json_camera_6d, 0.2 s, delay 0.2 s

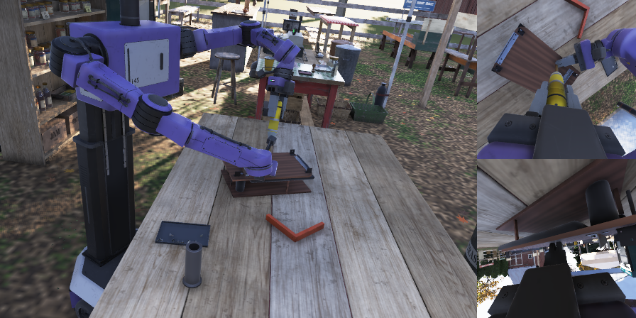R 93 37 1277, 16 13 98, -96 -19 18, 1. L 130 -156 1261, -17 98 14, -69 -2 -72, 34. Base. Camera 685, 10 -89 -45
{"right": {"position": [0.093, 0.037, 1.277], "rotation": [-0.213, 0.973, -0.090, -0.964, -0.194, 0.184], "gripper": 0.001}, "left": {"position": [0.130, -0.156, 1.261], "rotation": [0.705, 0.215, -0.676, -0.689, -0.017, -0.724], "gripper": 0.034}, "base": [0.000, 0.000, 0.000]}

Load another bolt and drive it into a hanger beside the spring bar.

{"right": {"position": [0.094, 0.035, 1.276], "rotation": [-0.213, 0.973, -0.089, -0.964, -0.194, 0.180], "gripper": 0.000}, "left": {"position": [0.130, -0.156, 1.261], "rotation": [0.705, 0.218, -0.675, -0.689, -0.017, -0.725], "gripper": 0.000}, "base": [0.000, 0.000, 0.000]}
